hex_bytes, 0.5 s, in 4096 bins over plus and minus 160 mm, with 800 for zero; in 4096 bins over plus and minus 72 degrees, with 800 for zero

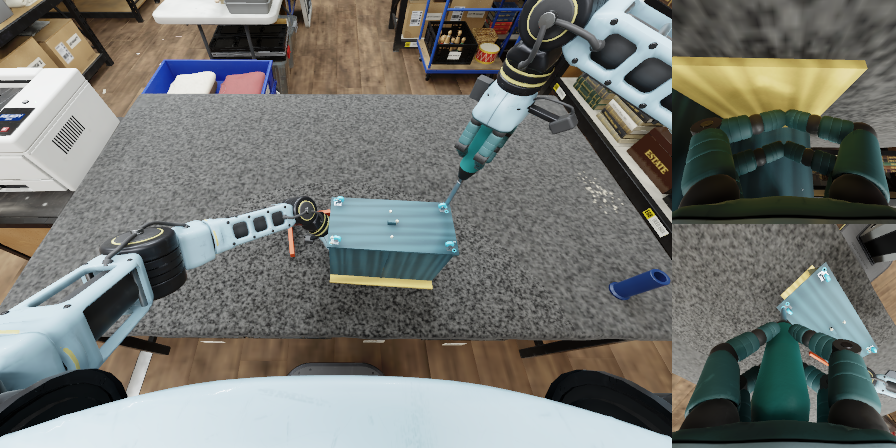R 251 348 363, 0 100 1, -71 0 -70, 8, tips 21 -11 128, 19 13 129, -19 7 128, -19 -9 128. L 59 674 341, 66 75 -4, 6 0 100, 0, tips 19 7 108, 19 -5 107, -19 -6 108, -19 6 108. Base. Head 0 58. Camera 1455, 0 85 53, 100 0 0

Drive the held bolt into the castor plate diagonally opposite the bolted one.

80D7D7803800800800FFF800800800800800800800800800800800800800800800800800800FFF800800800800800800800800800800800800800800800800800
